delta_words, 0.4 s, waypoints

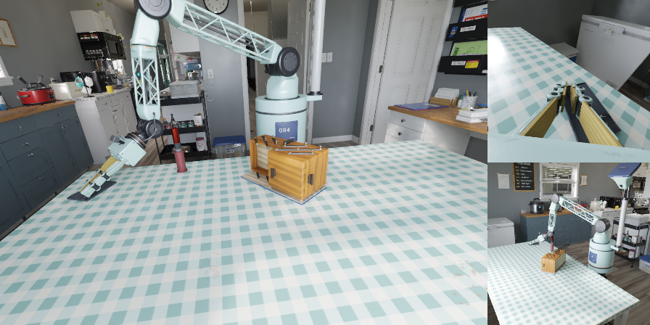R -615 399 761, -57 50 -65, -75 -1 66, 10. Base. Camera 430, -2 39 92, 100 6 0

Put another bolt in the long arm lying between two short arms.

R down 4 near 2 tipaway 0
